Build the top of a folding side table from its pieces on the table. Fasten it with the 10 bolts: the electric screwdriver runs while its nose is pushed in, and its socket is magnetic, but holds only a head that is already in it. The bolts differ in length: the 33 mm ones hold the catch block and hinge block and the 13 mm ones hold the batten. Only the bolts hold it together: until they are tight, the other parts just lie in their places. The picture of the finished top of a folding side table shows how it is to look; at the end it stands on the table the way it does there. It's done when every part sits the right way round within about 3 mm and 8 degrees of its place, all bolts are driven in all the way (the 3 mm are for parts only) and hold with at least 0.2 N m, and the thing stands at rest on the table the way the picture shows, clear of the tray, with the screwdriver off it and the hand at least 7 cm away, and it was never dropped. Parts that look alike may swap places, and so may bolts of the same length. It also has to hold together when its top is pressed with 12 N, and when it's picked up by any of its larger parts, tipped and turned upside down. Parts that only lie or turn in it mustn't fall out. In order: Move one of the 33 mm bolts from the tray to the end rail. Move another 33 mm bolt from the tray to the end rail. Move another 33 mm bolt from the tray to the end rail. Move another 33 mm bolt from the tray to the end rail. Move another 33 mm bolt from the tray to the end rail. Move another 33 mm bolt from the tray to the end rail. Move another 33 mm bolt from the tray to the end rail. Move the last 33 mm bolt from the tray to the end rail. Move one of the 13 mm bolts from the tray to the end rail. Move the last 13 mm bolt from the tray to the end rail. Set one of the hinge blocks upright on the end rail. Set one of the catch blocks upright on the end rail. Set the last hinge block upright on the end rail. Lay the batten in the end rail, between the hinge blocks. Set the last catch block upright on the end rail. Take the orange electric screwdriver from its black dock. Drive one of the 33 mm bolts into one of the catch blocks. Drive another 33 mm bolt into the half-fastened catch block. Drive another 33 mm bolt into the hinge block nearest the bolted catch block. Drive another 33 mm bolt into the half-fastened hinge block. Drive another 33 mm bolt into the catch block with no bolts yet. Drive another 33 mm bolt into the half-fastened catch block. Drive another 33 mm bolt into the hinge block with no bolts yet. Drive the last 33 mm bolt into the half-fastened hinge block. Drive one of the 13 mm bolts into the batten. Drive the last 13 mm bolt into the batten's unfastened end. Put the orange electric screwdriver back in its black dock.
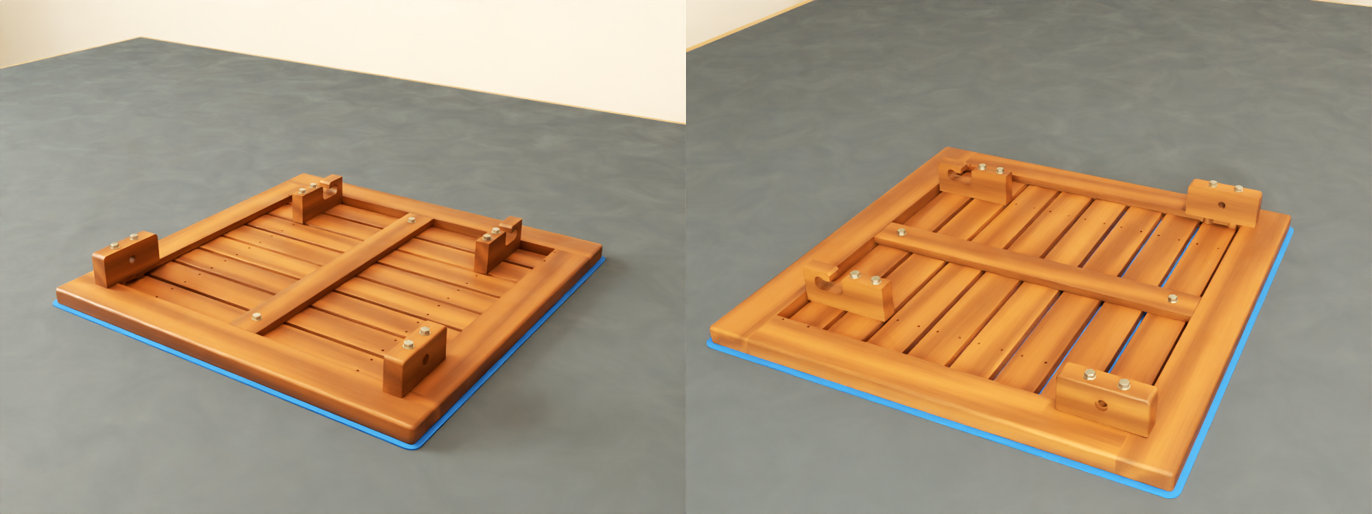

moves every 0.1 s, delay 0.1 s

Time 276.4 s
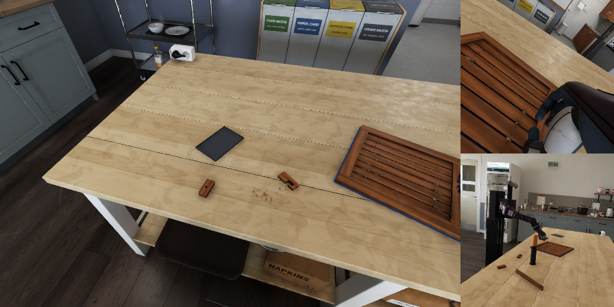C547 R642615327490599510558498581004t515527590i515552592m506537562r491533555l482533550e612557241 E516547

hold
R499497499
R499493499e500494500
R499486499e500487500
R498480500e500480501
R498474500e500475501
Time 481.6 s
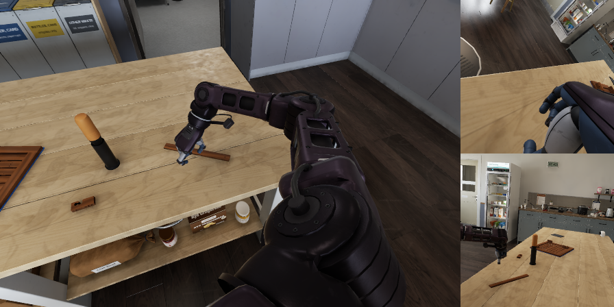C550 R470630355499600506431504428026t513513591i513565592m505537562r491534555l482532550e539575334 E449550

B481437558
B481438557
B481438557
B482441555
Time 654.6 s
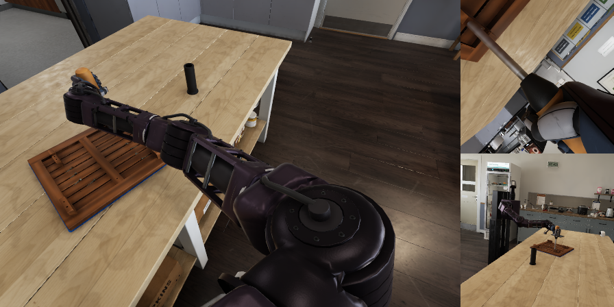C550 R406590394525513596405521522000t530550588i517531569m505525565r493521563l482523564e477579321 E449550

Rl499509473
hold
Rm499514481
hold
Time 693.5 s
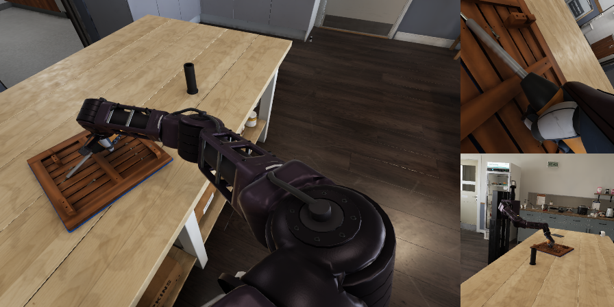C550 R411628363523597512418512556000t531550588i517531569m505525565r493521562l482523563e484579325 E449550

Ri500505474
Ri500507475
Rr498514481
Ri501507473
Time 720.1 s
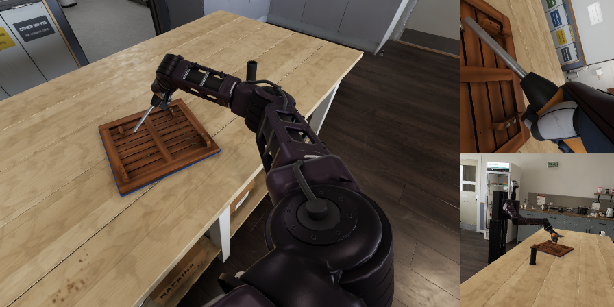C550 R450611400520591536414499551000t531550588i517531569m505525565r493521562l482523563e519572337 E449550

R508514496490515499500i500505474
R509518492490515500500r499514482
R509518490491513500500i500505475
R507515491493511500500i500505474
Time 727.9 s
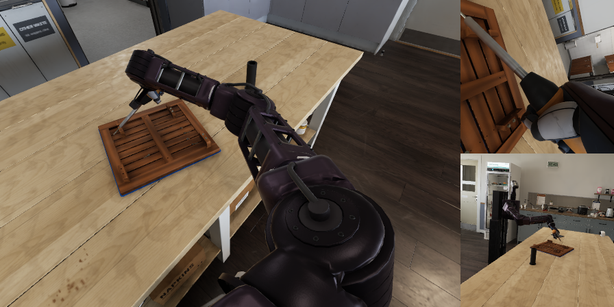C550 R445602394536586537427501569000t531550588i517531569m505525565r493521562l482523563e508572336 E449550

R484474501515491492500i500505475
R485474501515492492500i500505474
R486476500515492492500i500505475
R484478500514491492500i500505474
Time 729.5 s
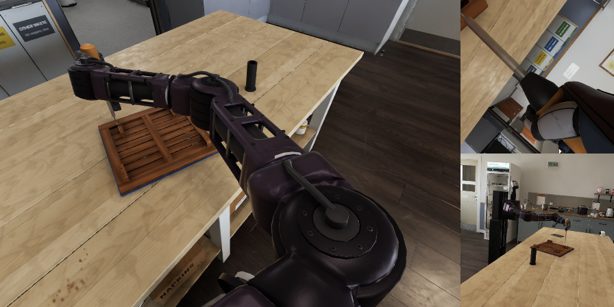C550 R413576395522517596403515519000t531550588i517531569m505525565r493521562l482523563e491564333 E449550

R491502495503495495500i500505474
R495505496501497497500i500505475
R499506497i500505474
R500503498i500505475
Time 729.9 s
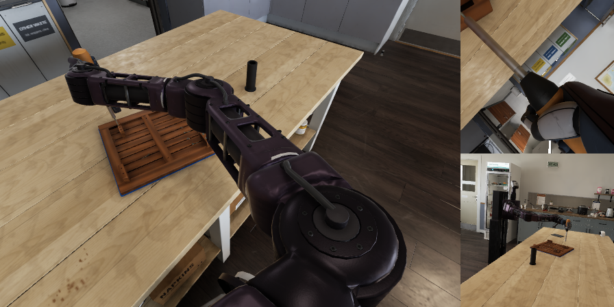C550 R410578394517512598403521514000t531550588i517531569m505525565r493521562l482523563e489564332 E449550

Ri500505474
Ri500505475
Ri500505474
Ri500505475
Ri500505474m499514482
Ri500505475
Ri500505474
Ri500505475
Ri500505474
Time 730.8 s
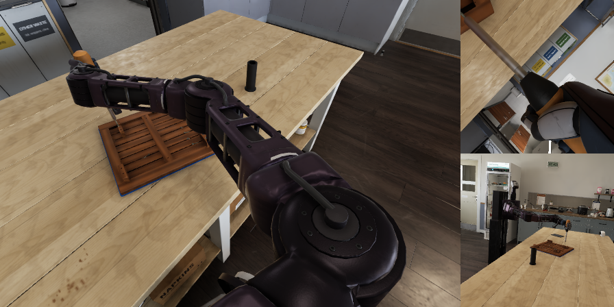C550 R410578394516512598403521514000t531550588i517531569m504525565r493521562l482523563e489565332 E449550

Ri500505475
Ri500505474
Ri500505475m500514482
R500499499i500505474
R501501500i500505475
R501502500i500505474
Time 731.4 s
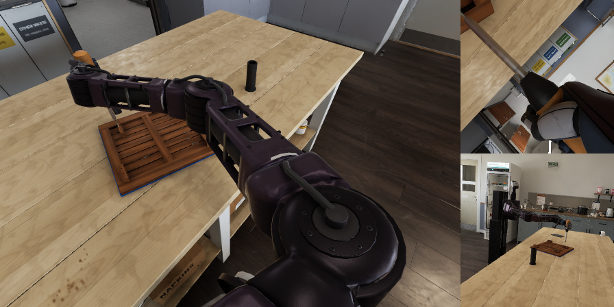C550 R410579395517512598403521514000t531550588i517531569m505525565r493521562l482523563e489565332 E449550

R501501500i501505475
R500500499i500505474
R500500498i500505475
R501500498t498511494i500505474
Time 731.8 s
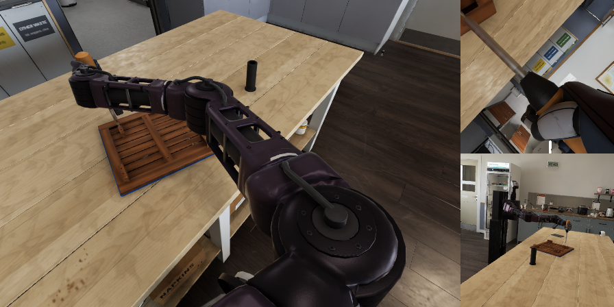C550 R410580395517512598403521514000t531550588i517531569m505525565r493521562l482523563e489565332 E449550

R501500498i500505475
Ri500505474
Ri500505475
R500498498i500505474
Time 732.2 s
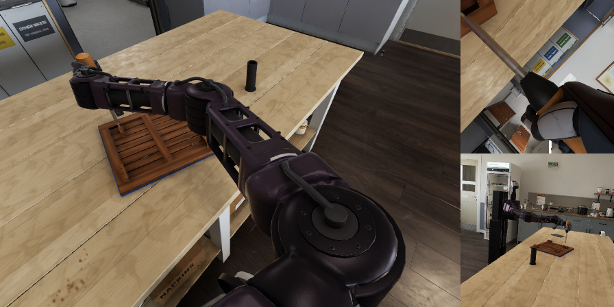C550 R410580395517512598403521514000t531550589i517531569m505525565r493521562l482523563e489566332 E449550

Ri500505475
Ri500505474
Ri500505475
Rt498511493i500505474
Ri500505475
Ri500505474
R500501498i500505475
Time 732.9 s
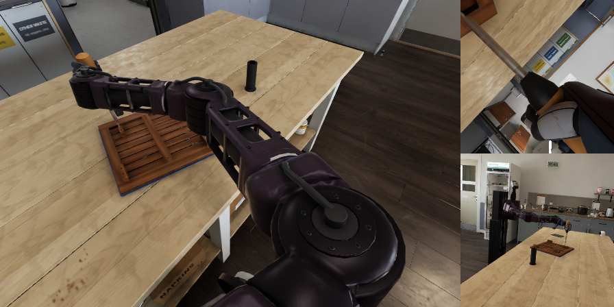C550 R410580395517512598403521514000t531550588i517531569m505525565r493521562l482523563e489566332 E449550

R500503498i500505474
R500504499i501505475l499510473
R501504499i500505474
R501503498i500505475
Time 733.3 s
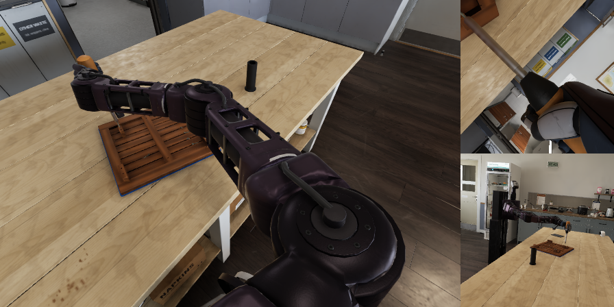C550 R410582395517512598403521514000t531550588i517531569m505525565r493521562l482522563e489566332 E449550

R500503498i500505474
R500503499i500505475
R500504499i500505474
R500504498i500505475
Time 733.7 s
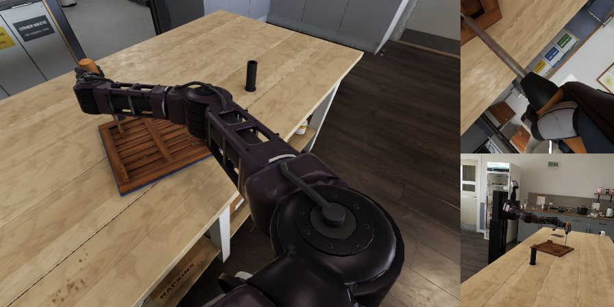C550 R410584395517512598403521514000t531550588i517531569m505525565r493521562l482522563e489567331 E449550

R500503498i500505474
R501502498i500505475
R501501498i500505474l500510473
Ri500505475
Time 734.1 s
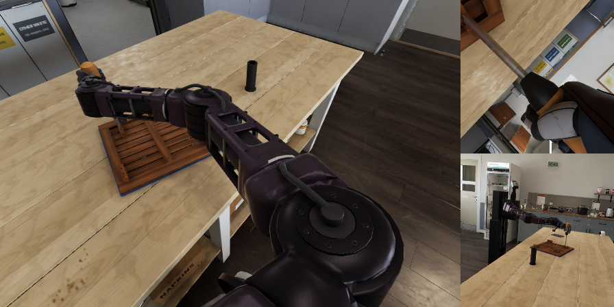C550 R410586395516512598403521514000t531550588i517531569m505525565r493521562l482522563e489569331 E449550

Ri500505474
Ri500505475
Ri500505474
Ri500505475
Ri500505474
Ri500505475
Ri500505474
Ri501505475
R500500499i500505474
R500501499i500505475
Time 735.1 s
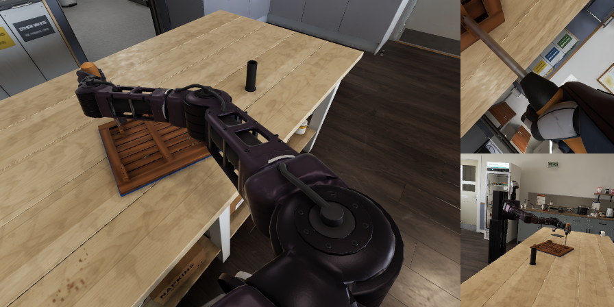C550 R410586395516512598403521514000t531550588i517531569m505525565r493521562l482523563e489569331 E449550

R500503498i500505474
Ri500505475
R500503499i500505474
R500503499i500505475
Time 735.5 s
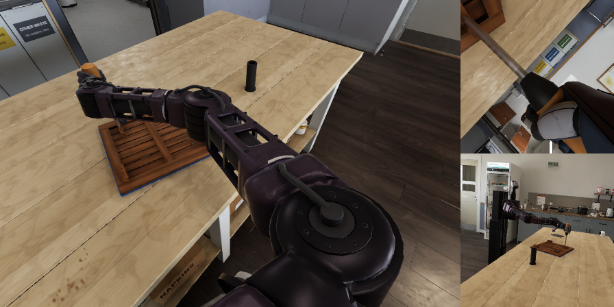C550 R410587395516512598403521514000t531550588i517531569m505525565r493521562l482523563e488569331 E449550

R500504499i500505474r498514482
Ri500505475
Ri500505474
R500504499i500505475
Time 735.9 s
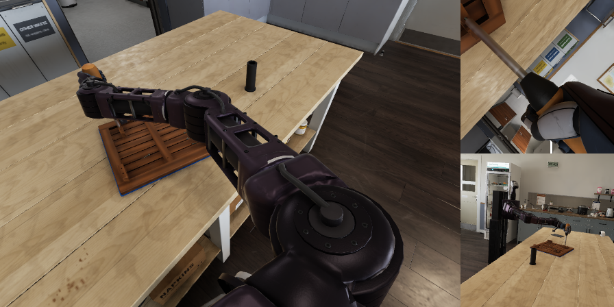C550 R410587395516513598403520514000t531550588i517531569m505525565r493521562l482523563e488569331 E449550

Ri501507475
Ri500505474
Ri501507473
R500504498i500505475
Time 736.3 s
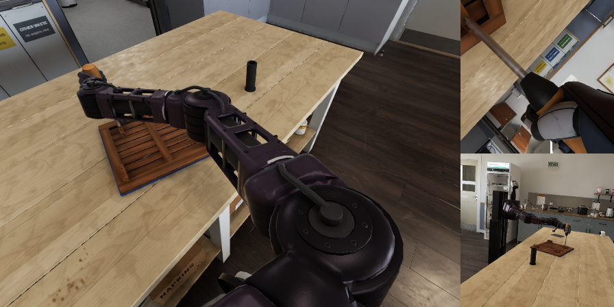C550 R410587396516513598403520514000t531550588i517531569m505525565r493521562l482523563e488569331 E449550

Ri500505474
R500504499i500505475
Ri501507474
Rt497510494i500505474r499514481
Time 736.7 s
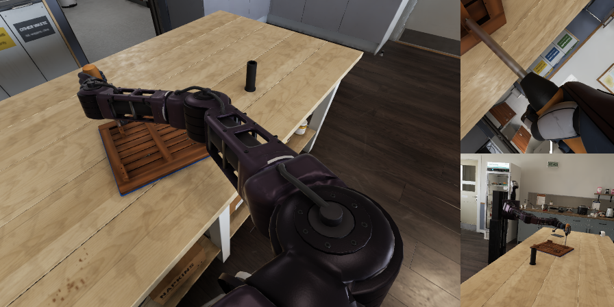C550 R410588396516512598403520514000t531550588i517531569m505525565r493521562l482523563e488570331 E449550

hold
Ri500506475
Ri500505474
Ri500505475e499523491
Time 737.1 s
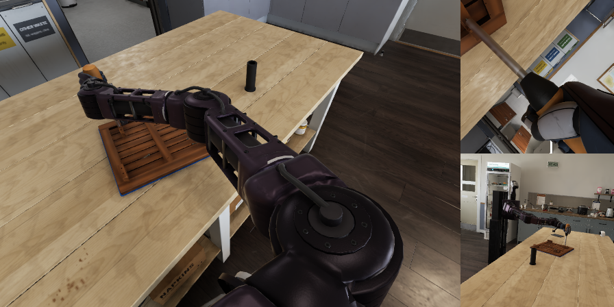C550 R410588396516513598403520514000t530551587i517531569m505525565r493521562l482523563e488570331 E449550

Ri501507475
Ri500505474
Ri501507473
Ri500505475m500514482
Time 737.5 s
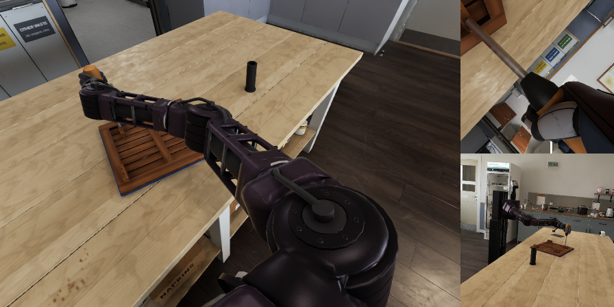C550 R410588396516513598403520514000t530551587i517531569m505525565r493521562l482523563e487575329 E449550

Ri500505474
Ri500505475
Ri500505474
Ri500505475r498513481
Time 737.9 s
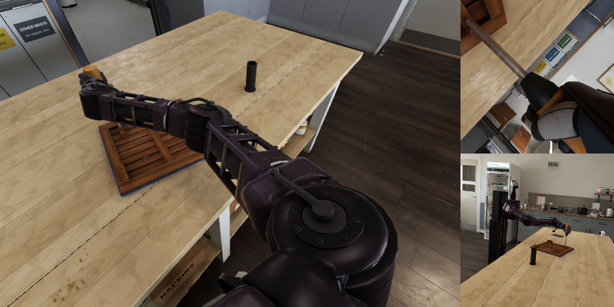C550 R410588396516512598403520514000t530551587i517531569m505525565r493521562l482523563e487575329 E449550

Ri500505474
Ri500505475
Ri500505474
Ri501505475
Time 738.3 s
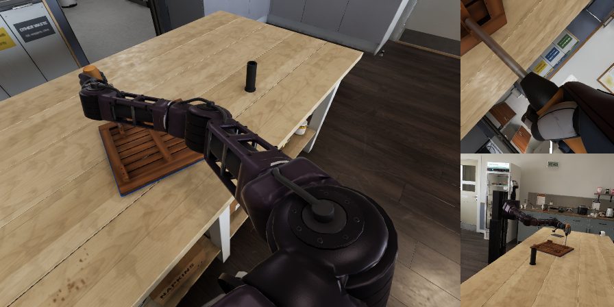C550 R410588396516512598403520514000t530551587i517531569m505525565r493521562l482523563e488575329 E449550

Rt498510495i501505474
Ri500505475
Ri500505474
R500503498i500505475
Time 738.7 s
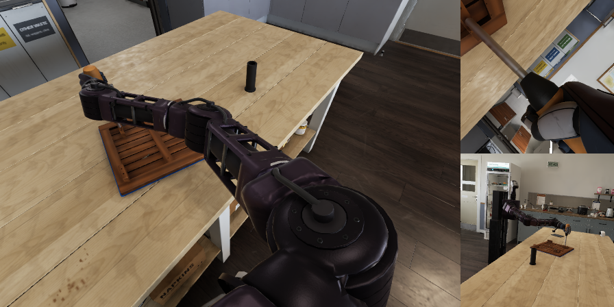C550 R410589395516512598403520514000t530550588i517531569m505525565r493521562l482523563e488575329 E449550

R500504498i500505474
Ri500505475
R500504498i501507474
Ri500505474
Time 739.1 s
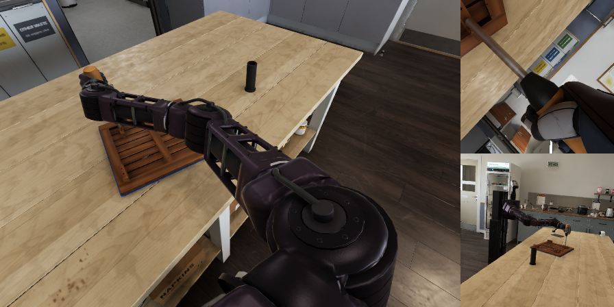C550 R410589395516512598403520514000t530550588i517531569m505525565r493521562l482523563e487576329 E449550

R500504498
Ri500506475
R500504498t498511493i500505474
R500505499i500505475
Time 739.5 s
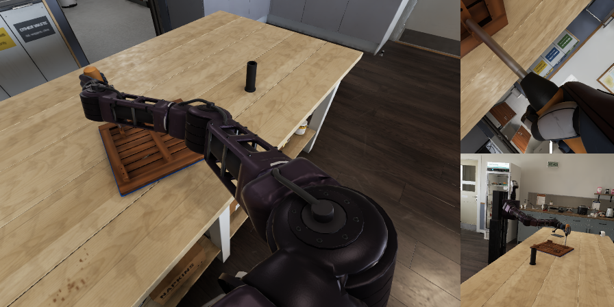C550 R410589395516512598403520514000t530550588i517531569m505525565r493521562l482523563e488576329 E449550

Ri501507475
Ri500505474
R500504498i501507473
Ri500505475
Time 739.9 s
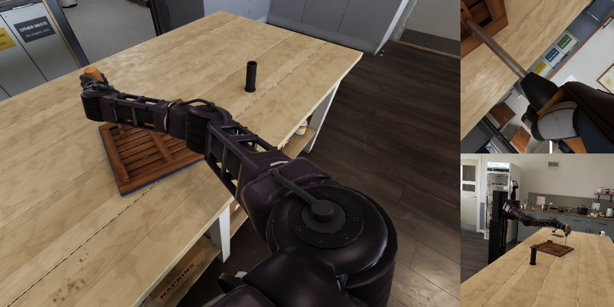C550 R410589396516512598403520513000t530550588i517531569m505525565r493521562l482523563e488576329 E449550

Ri500505474
R500505498i500505475
Ri501507474
Ri500505474
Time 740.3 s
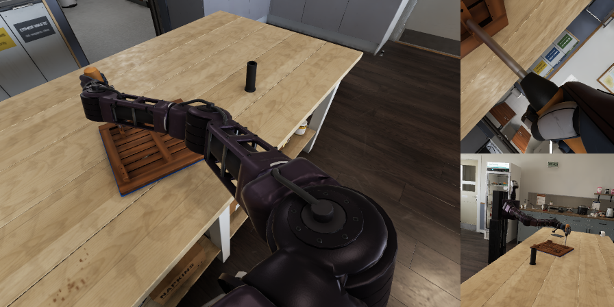C550 R410590396516512598403520514000t530550588i517531569m505525565r493521562l482523563e487576329 E449550

Ri501507473
Ri500505475r499514481
Ri500505474
Ri500505475
Ri501507474l499510474
Rt499510494i500505474
Ri501507473
Ri500505475
Ri500505474
Ri500505475e495524487
Ri500507474
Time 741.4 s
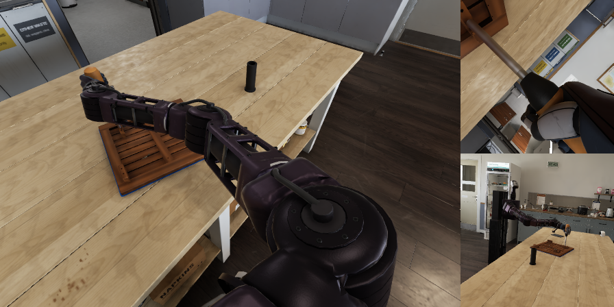C550 R410589396516512598403520514000t531550588i517531569m505525565r493521562l482522563e487576329 E449550

Ri500505474
R499505498l500510473
Ri500506475
Rt498510494i500505474
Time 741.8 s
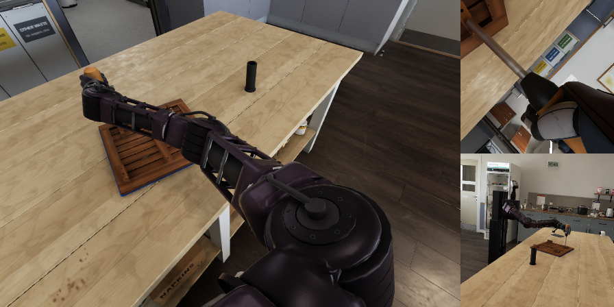C550 R410589396516512598403520514000t531550588i517531569m505525565r493521562l482522563e486581326 E449550

Ri500505475
Ri500505474
Ri500505475
Rt497510495i500505474
Ri501505475
Ri501505474
R500502498i501505475
R500497498i500505474
R501493498i500505475
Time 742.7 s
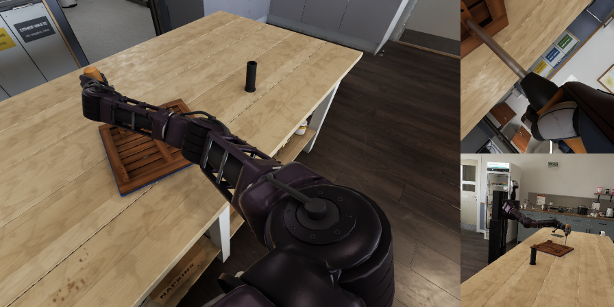C550 R410589396516512598403520514000t531550588i517531569m505525565r493521562l482522563e486581326 E449550

R503491499499501501500i500505474
R507489499497503504500i500505475
R514488500495504507500i500507474
R521494499493505509500i500505474r498513481
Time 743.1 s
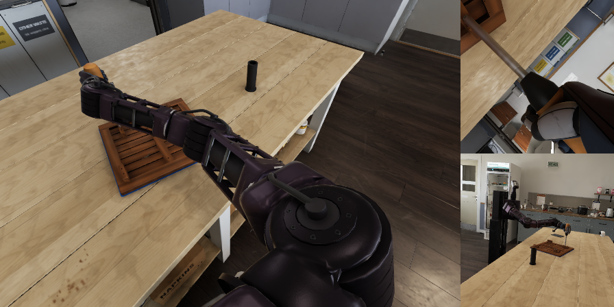C550 R412587395518514597403518515000t531550588i517531569m505525565r493521562l482522563e488581326 E449550

R527500499491507511500i500505475
R531503497489508512500i500505474
R535505495488509513500i500505475
R537507493488509513500i500505474
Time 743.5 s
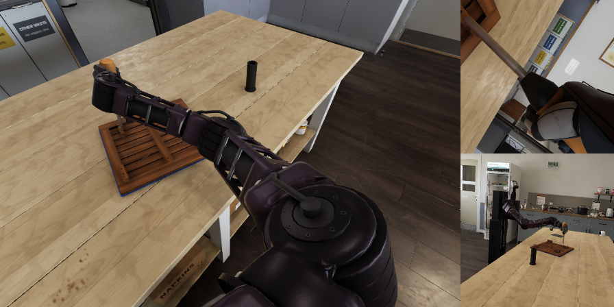C550 R422587395523529593403506523000t531550588i517531569m505525565r493521562l482522563e496584328 E449550

R537509493488509512500i500505475
R536510493488509512500i500505474m499514482
R535511493487509512500i500505475
R533514492487508512500i500505474e529508499
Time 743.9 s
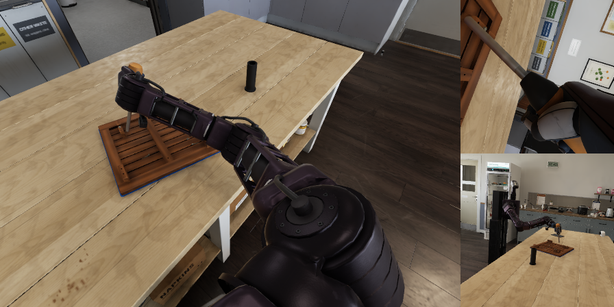C550 R438592392527549583406493535000t531550588i517531569m505525565r493521562l482522563e508590328 E449550

R531517491486508512500i500505475
R530519490485507511500t498511494i500505474
R529520489485507511500i500505475
R529521490485507511500i500505474
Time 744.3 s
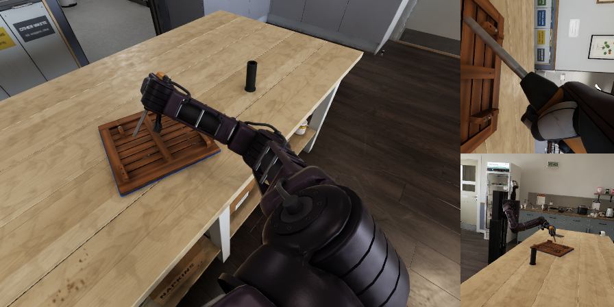C550 R451600389525569568413485547000t531550588i517531569m504525565r493521562l482522563e520593327 E449550

R528522490485507511500i500505475
R526523490486506510500i500505474
R523523491487505509500i501505475m500514482
R519523493489504508500t498511493i501505474
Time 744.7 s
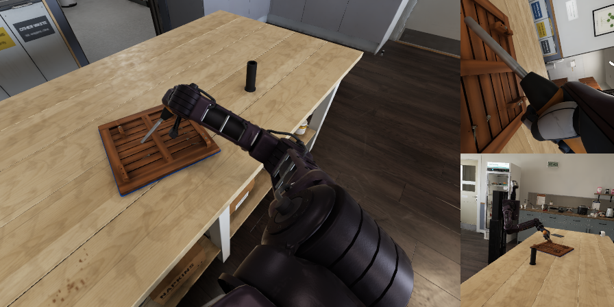C550 R464612384517586548421482559000t531550589i517531569m504525565r493521562l482522563e534598323 E449550

R514526494490504506500i500505475
R508525496493503504500i500505474
R504520498496501502500i500505475
R502514498498500501500i500505474
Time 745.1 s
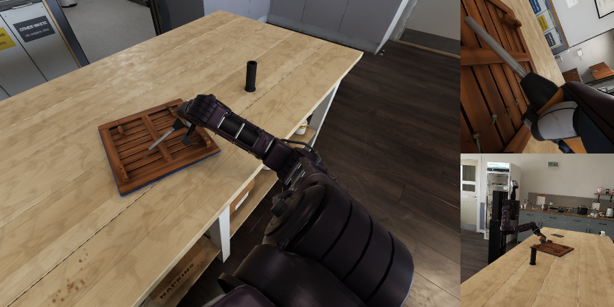C550 R469623382512592537425484565000t531550588i517531569m505525565r493521562l482522563e539601319 E449550

Ri500505475
Ri500505474
Ri500505475
Ri500505474
Ri500505475
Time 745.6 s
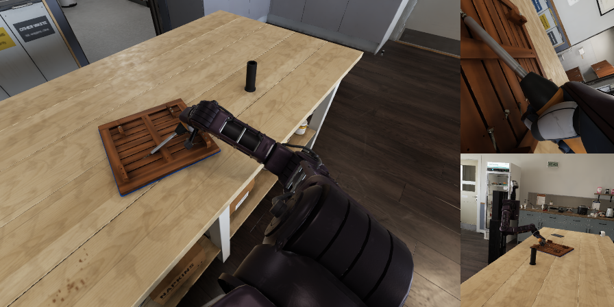C550 R469626381511593536425484565000t531550588i517531569m505525565r493521562l482522563e539601318 E449550

Ri500505474
Ri500505475
Ri500505474
Ri500505475
Ri500505474
Ri500505475
R500499498i500505474
R499501498501501501500i500505475
R498502498i500505474
R498502498i500505475
R498501497i500505474
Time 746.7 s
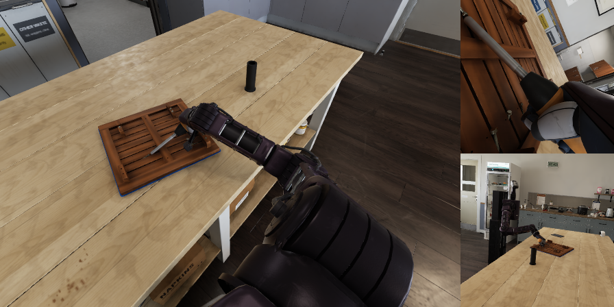C550 R469627381511592537426483565000t531550588i517531569m505525565r493521562l482522563e539602318 E449550

R496500496i500505475
R494500495i500505474
R491500493i501505475
R489500492500499500500i500505474
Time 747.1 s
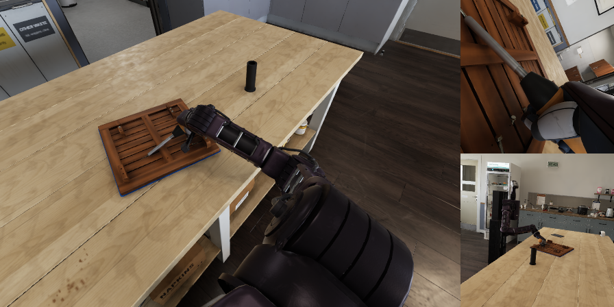C550 R466627380510593536427482566000t531550588i517531569m505525565r493521562l482522563e537603317 E449550

R487500491500499501500i500505475
R486501491i500505474
R486500491500499500500i500505475
R488500491499499500500i500505474
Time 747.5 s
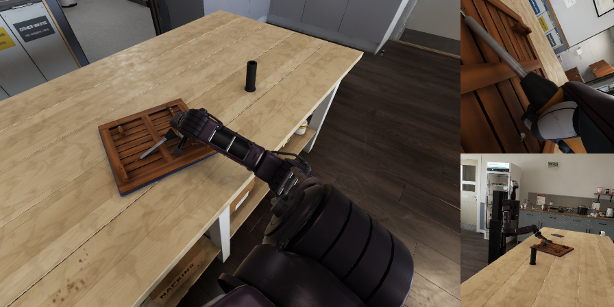C550 R461628377508593536427482565000t531550588i517531569m505525565r493521562l482522563e534605316 E449550

R491500493i500505475
R493500494500500500500i500505474
R495499495i500505475
R497499497i500505474
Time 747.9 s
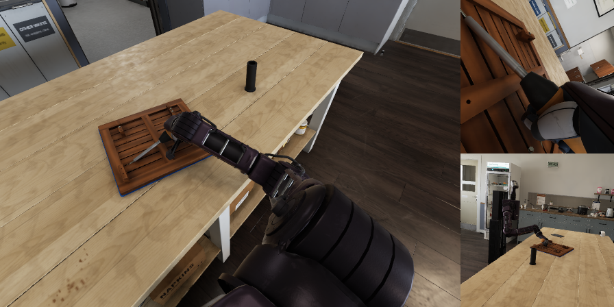C550 R457628374508594534427482566000t531550588i517531569m505525565r493521562l482522563e530606316 E449550

Ri500505475m500514482
R499499498i500505474
Ri500505475
Ri500505474
Ri500505475
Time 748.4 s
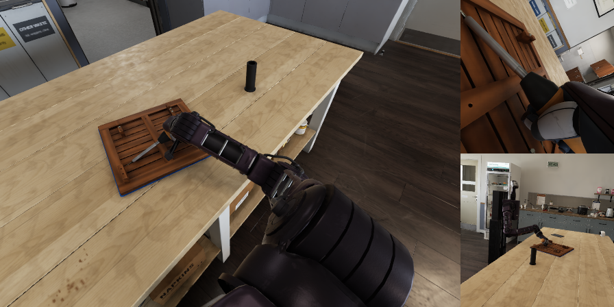C550 R457628374507594534427482566000t531550588i517531569m505525565r493521562l482522563e530607315 E449550

R498498498i500505474
R497498497i500505475
R497499497i500505474
R497499497i500505475
R497499497i500505474
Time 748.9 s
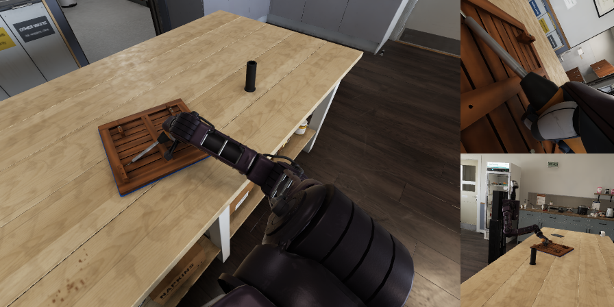C550 R457628374507594534427482566000t531550588i517531569m505525565r493521562l482522563e529607315 E449550

R496499497i500505475
Ri500505474
Ri501505475
R497499497i500505474
